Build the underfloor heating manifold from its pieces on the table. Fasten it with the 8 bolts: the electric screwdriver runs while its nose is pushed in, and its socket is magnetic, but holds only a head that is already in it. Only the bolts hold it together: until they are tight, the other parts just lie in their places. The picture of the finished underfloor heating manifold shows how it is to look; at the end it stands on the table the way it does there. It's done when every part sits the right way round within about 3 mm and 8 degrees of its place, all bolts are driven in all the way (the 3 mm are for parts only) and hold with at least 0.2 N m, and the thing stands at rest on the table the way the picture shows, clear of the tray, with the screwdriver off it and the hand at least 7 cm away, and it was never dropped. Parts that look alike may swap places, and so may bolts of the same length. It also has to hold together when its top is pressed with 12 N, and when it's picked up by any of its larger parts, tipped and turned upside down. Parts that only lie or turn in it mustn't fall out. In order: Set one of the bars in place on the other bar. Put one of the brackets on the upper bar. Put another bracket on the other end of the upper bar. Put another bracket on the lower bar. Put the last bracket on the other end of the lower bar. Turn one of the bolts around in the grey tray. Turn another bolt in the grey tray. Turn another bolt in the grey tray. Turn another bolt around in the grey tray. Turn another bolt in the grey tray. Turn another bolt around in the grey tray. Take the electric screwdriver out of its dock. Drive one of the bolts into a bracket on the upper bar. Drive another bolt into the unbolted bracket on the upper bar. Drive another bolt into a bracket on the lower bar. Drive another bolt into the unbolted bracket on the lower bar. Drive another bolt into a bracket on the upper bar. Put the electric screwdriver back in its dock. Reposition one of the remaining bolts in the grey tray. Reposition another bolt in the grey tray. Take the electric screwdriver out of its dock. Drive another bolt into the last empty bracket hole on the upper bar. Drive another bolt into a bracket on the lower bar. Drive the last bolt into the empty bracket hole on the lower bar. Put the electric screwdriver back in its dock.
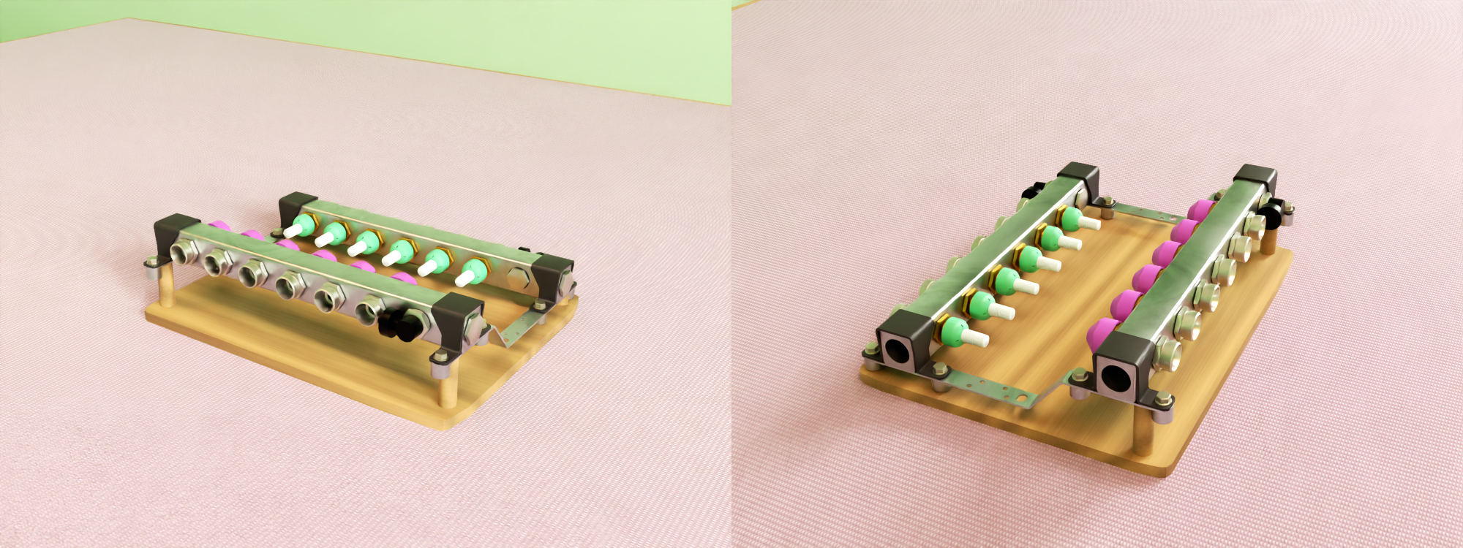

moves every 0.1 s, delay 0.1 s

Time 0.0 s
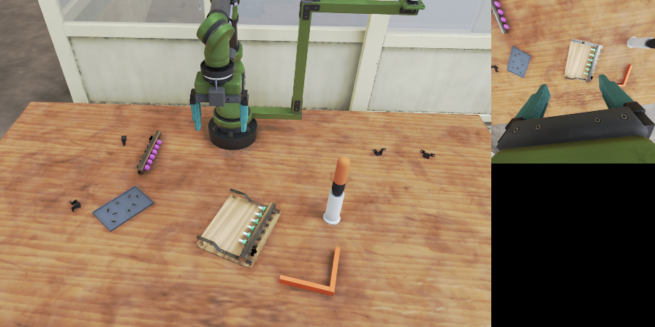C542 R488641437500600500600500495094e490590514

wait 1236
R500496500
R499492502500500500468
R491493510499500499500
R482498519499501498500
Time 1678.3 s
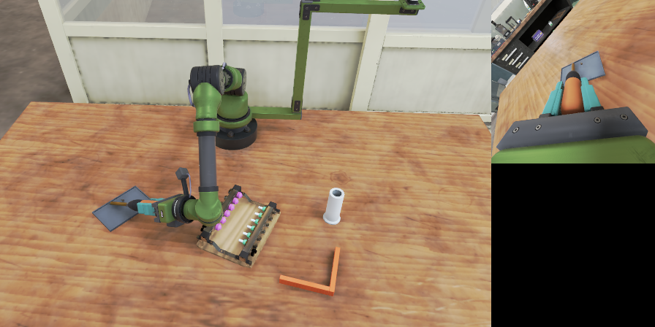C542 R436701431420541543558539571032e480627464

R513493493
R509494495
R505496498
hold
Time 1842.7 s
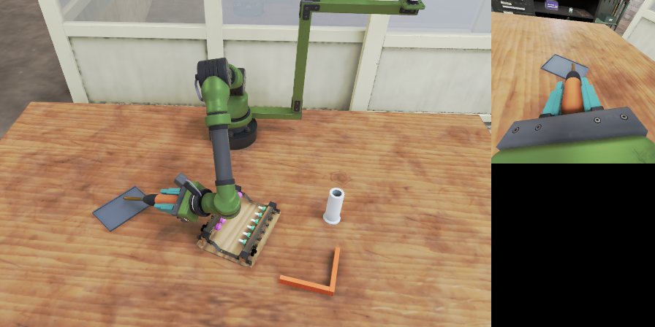C542 R445699434419541542529465589032e483623466

hold
hold
hold
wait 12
R500497500
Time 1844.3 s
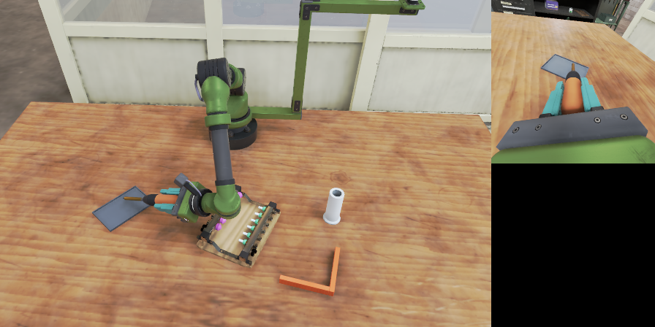C542 R445699434419541542529465589032e483623466

R500492500
R502484500498500500500
R507474500495499499500e499480515
R515466500490499498500
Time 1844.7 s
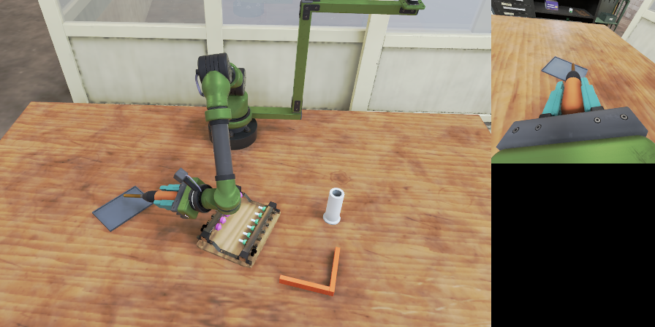C542 R446693434419543540528468591032e483618469

R525462501484501496500
R534462502479502493500
R538465503476502491500
R541468503476504490500
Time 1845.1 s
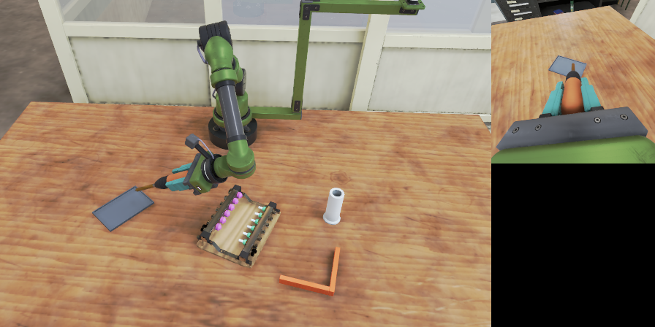C542 R459678435425561526528493596032e485603484

R545471502477506488500
R548474502478507486500
R550477502479509484500
R551479503481510482500
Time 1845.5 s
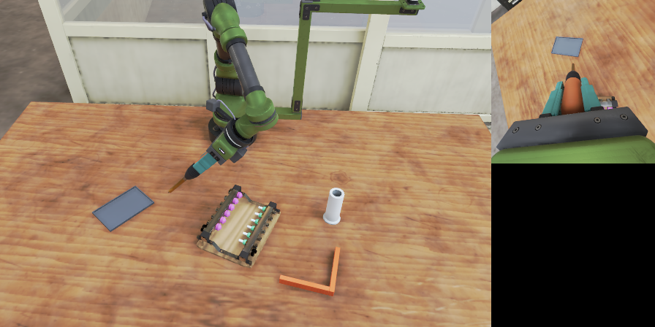C542 R479666436442581509539518590032e487595499

R553481503483512481500
R554485504486513479500
R556491504490514478500
R556497504493515478500
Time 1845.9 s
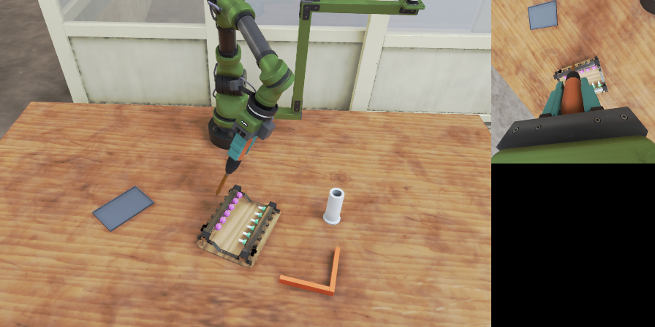C542 R503660437470595499562520576032e490591508

R554504504496516478500e498500499
R548511503499514481500
R534520501501510487500
R521523501502505492500
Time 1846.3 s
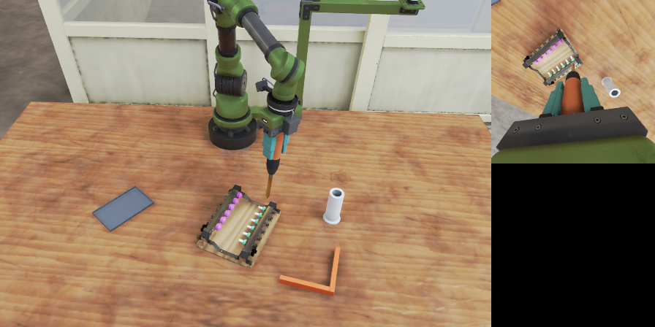C542 R523664439496600499579504562032e489592506

R509520501501502496500
R503513500
hold
hold
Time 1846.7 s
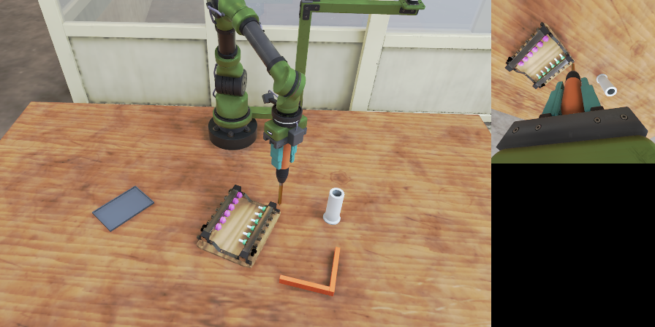C542 R525671439500600500580500560032e489593504

hold
hold
hold
hold
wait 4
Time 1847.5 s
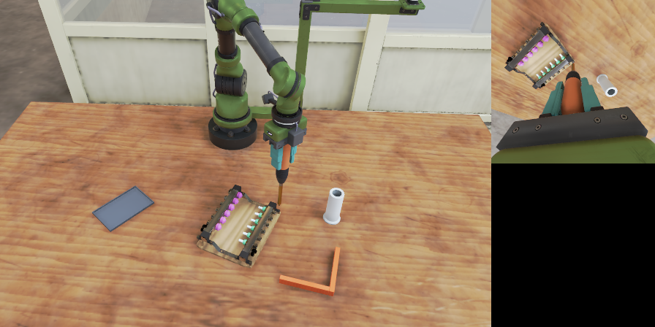C542 R525671439500600500580500560032e489593504

hold
hold
hold
hold
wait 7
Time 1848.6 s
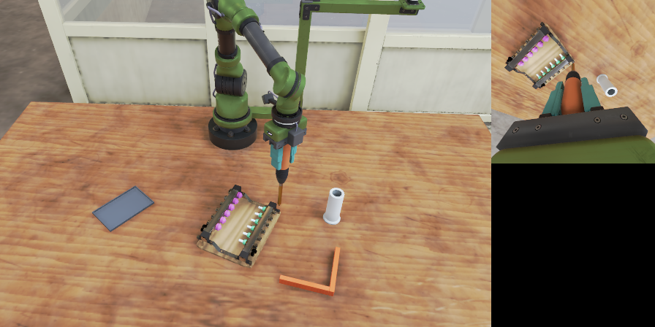C542 R525671439500600500580500560032e489593504

hold
hold
hold
hold
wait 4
